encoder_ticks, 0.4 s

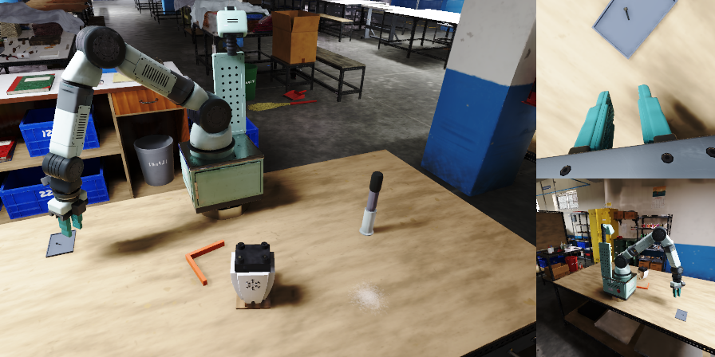R joints 79 45 7 111 -39 22 -87, 109 -496 113, -11 -15 -98, -76 65 -2, 30. Camera 1102 -277 797, -79 33 -52, 38 93 1
2941,2562,2129,3308,1601,2296,1063,30

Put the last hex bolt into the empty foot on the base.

3039,2650,2127,3207,1549,2281,943,30
